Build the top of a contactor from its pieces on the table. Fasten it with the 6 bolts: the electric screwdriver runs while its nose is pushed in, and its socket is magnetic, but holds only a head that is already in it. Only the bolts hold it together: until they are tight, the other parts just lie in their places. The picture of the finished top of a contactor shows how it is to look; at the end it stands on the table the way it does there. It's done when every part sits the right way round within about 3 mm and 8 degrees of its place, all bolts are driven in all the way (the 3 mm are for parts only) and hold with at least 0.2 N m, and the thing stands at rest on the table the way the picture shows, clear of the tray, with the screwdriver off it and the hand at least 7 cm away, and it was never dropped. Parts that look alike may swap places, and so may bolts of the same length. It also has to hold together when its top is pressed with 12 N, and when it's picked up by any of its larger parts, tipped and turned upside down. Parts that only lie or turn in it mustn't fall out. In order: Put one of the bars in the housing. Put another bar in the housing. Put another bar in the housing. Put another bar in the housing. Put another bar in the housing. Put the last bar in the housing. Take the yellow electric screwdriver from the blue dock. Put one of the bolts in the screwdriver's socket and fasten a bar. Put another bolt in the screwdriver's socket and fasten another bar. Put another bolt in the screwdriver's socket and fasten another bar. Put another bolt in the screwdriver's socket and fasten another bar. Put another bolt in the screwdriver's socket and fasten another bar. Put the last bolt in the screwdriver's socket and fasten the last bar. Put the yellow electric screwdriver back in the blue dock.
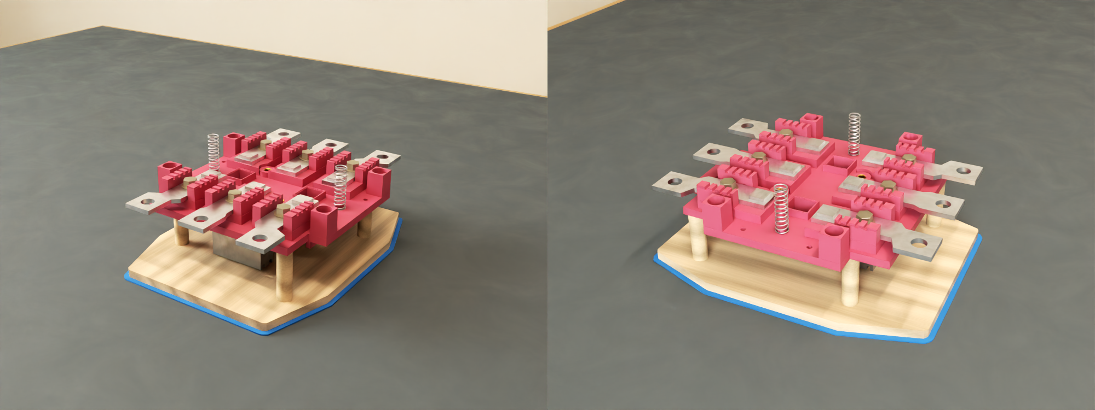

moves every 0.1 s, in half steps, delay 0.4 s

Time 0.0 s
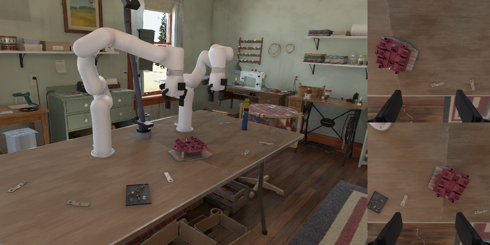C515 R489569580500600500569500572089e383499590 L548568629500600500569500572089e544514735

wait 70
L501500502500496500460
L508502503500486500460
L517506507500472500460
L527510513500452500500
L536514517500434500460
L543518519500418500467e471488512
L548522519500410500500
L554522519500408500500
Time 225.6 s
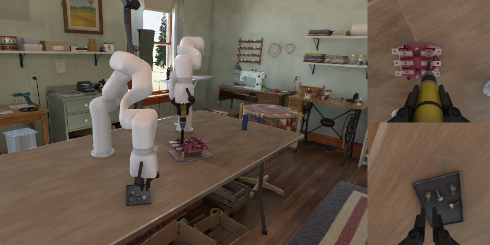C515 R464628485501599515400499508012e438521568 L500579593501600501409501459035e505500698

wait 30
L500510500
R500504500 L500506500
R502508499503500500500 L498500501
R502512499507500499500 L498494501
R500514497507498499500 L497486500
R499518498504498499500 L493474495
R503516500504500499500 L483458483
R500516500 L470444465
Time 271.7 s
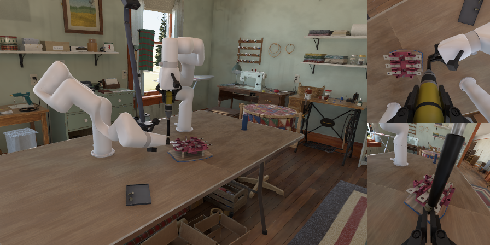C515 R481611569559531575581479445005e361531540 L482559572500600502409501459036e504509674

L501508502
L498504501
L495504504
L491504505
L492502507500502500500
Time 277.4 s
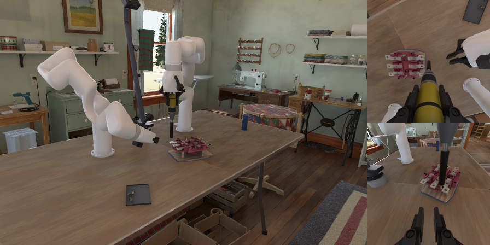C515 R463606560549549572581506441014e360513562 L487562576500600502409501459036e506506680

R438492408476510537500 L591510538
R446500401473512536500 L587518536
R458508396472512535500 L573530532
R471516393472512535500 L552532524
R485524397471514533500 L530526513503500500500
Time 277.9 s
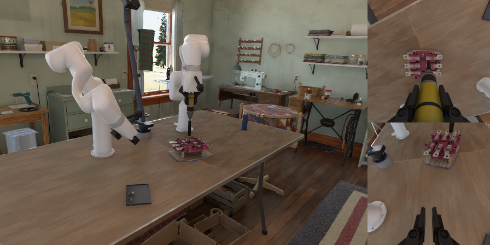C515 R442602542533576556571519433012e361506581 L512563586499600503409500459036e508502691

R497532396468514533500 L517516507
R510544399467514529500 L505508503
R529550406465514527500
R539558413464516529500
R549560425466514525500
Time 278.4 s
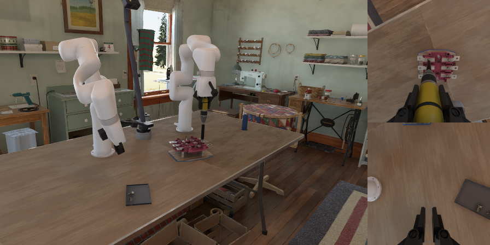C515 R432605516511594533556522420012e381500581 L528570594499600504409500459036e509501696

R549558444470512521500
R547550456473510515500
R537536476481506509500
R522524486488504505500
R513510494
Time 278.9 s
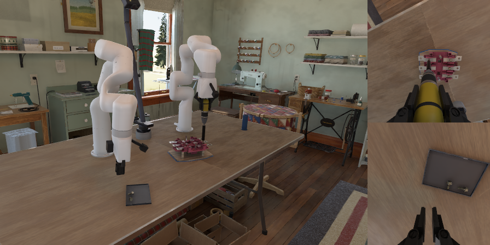C515 R439618493489599506540510409012e422507580 L529571594499600505409501459036e509501696

hold
R502500499
hold
hold
hold
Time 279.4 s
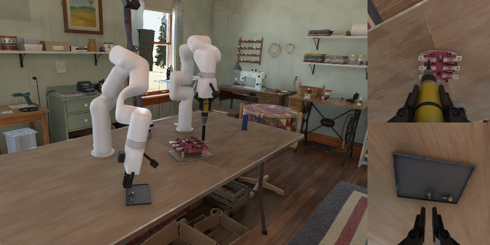C515 R447627487480598494534501406012e435515579 L529571594499600505409501459036e509501696

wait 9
L500500500
L498502501
L498506501
L498508501
L498510501
L501510502
L500508500
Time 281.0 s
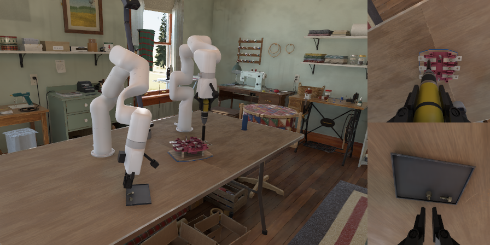C515 R447627487480598493534500406012e435515579 L529572594499600505409501459036e509501696

hold
L500506500
L502504499
L502504496
L503504495
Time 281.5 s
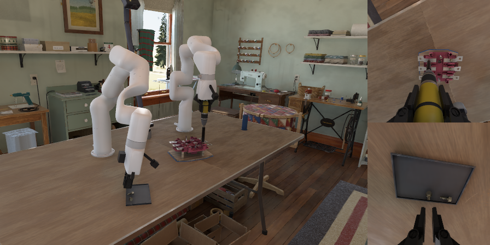C515 R447627487480598493534500406012e435515579 L529574594499600505409501459036e509501696

L503502495
hold
hold
L500496503
L497500505
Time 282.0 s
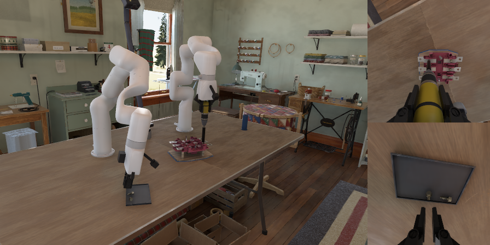C515 R447627487480598493534500406012e435515579 L529574593499600505409501459036e510501694

L495500510
L495500507
L498502504500500500500
L500504500
L502502499
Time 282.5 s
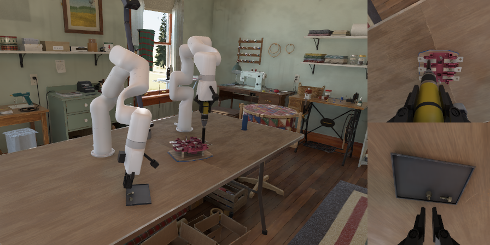C515 R447627487480598493534500406012e435515579 L529575594499600504409501459036e509501695

L502502496
L500502497
hold
L500498500
hold
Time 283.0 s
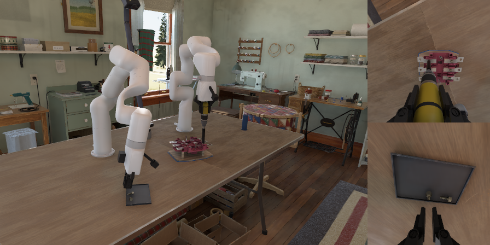C515 R447627487480598493534500406012e435515579 L529576594499600504409501459036e509501696

hold
hold
Re504502505
hold
hold
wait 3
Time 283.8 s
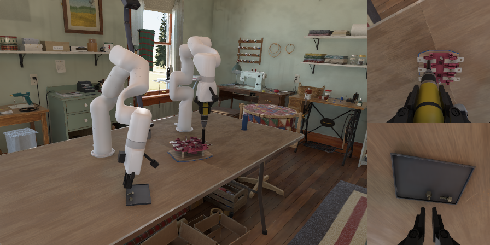C515 R447627486480598493534500406012e435515580 L529576594499600504409501459036e509501695

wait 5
L500500500
L499502498
L499502498
L500504500
hold
L504502502
L503502500
L499502498
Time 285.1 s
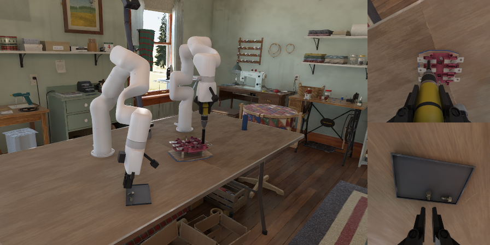C515 R447627487480598493534500406012e436515580 L529576594499600504409501459036e509501695

L496502498
L494500500
hold
L498500501
hold
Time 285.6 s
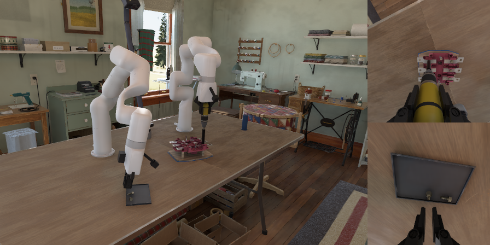C515 R447627487480598493534500406012e436515580 L529576594499600504409500459036e510501695

L503500503
hold
L505500503
L503500500
L499500498
hold
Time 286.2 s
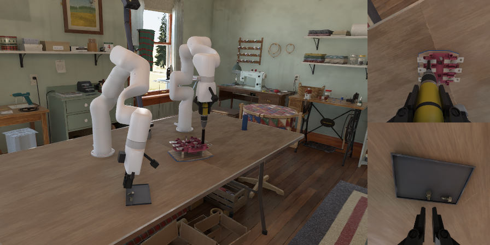C515 R447627487480598493534500406012e436515580 L529576594499600504409501459036e509501696

hold
L500500500
hold
hold
L500502500
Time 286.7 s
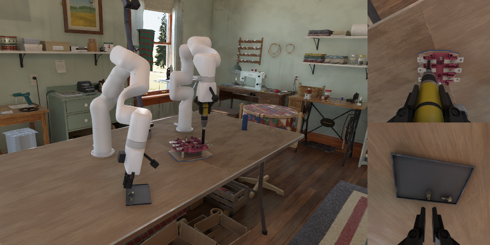C515 R447627487480598493534500406012e436515580 L529576594499600504409501459036e509501695

L500506500
L500512500
L500514500
L500512500
L500512503
L500514503
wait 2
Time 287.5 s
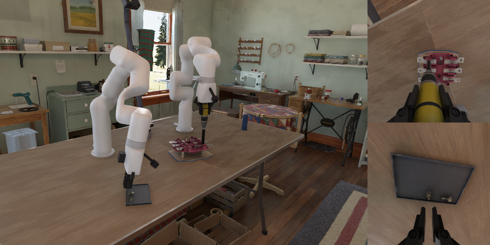C515 R447627487480598493534500406012e436515580 L529577594499600504409501459036e509501695

hold
hold
L500512503
L500514503
hold
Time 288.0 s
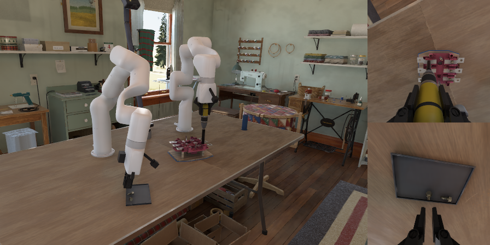C515 R447627487480598493534500406012e436515580 L529578594499600504409501459036e509501695

hold
hold
L498512501
L498512501
L498514501
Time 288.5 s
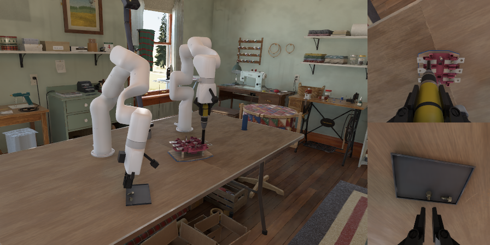C515 R447627487480598493534500406012e436515580 L529578594499600504409501459036e509501695

hold
L500512503
L500512503
hold
L501512502
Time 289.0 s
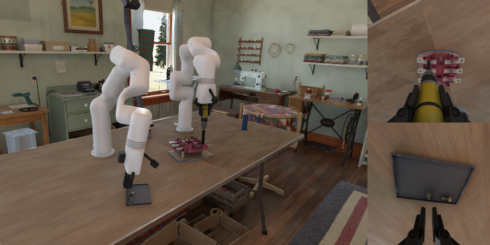C515 R447627487480598493534500406012e436515580 L529578594499600504409501459036e509501695

hold
hold
hold
hold
L498510501
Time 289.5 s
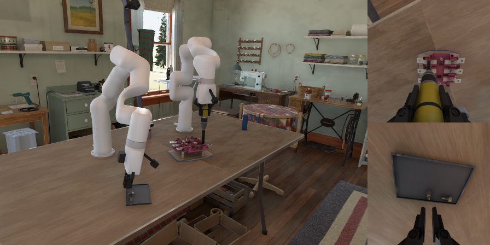C515 R447627487480598493534500406012e436515580 L529579594499600504409501459036e509501695

hold
hold
hold
hold
hold
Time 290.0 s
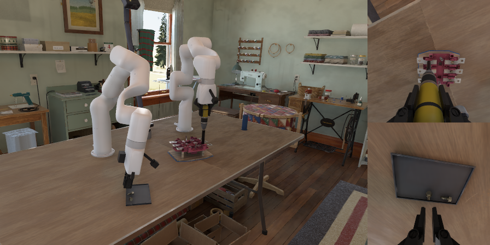C515 R447627487480598493534500406012e436515580 L529579594499600504409501459036e509501695

hold
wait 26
R500504500 L500506503
R500510500 L500498503
R498516501500502500500 L500490503
R498518501 L498478501
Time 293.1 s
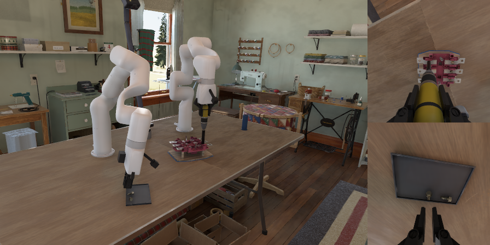C515 R447627487480598493534500406012e436515580 L529579594499600504409501459036e509501695

R500520500 L496458498
R500520500 L486434493
R500518500499502498500 L473418487
R500514500 L455418478
R499514498 L436422469
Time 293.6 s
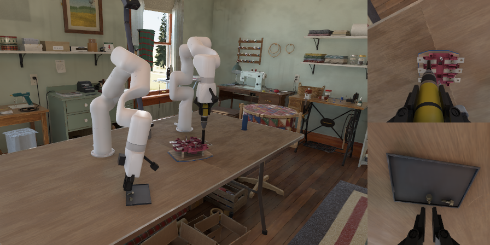C515 R447630487480598493533500406012e437516579 L529577594499600504409501459036e509501696

R499512498 L416440462
R501508502 L405458455
R500502500 L404478454
L401494456
R500502500500500500488 L398504456
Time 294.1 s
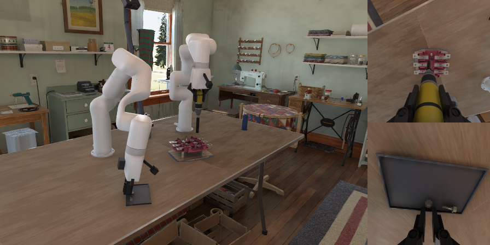C515 R446634486481598493532500405012e438518577 L518558589499600504409501459036e509501693

L406514459
L420522463
L441520475e495518467
L468510485
L489502494
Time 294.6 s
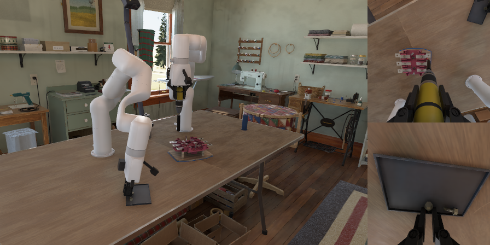C515 R447635487481598493532500405009e439518577 L492555577499600504409501459036e507506680

hold
hold
hold
hold
hold
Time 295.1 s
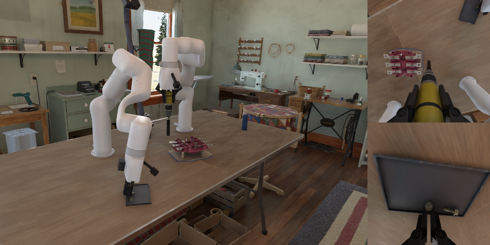C515 R447635487481598493532500405005e439518577 L482559572499600504409501459036e505510672

L500498500
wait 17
R500496500
R500492500
R497480500502498499500
R490470504506496498500
R478456511509494492500e463468509
R467446523515490487500
R456438538521486482500
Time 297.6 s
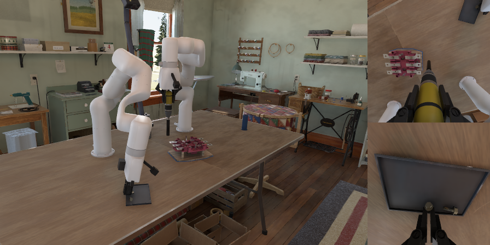C515 R447634487481598493532500405005e438518577 L481559573499600504409501459036e505510672

R451438553528482478500
R455444571530482474500
R466448583529482472500
R482456595528480471500
R493462602528480471500
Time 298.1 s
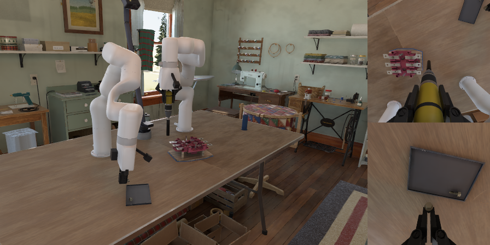C515 R440622491490599502540506409005e425508579 L481559572499600504409501459036e505510672

R505472607526480469500
R518478606525480468500
R531486603524480466500
R543492601522482465500
R553498597522484465500e443526489
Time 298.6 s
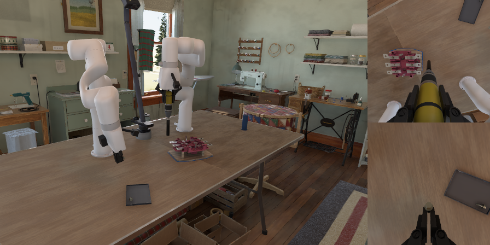C515 R433610513513596526558514420005e384500581 L481559572499600504409501459036e505510672

R562502589521484463500
R570506580518486460500
R577508573518488460500
R588510564517488459500
R593512555514490458500
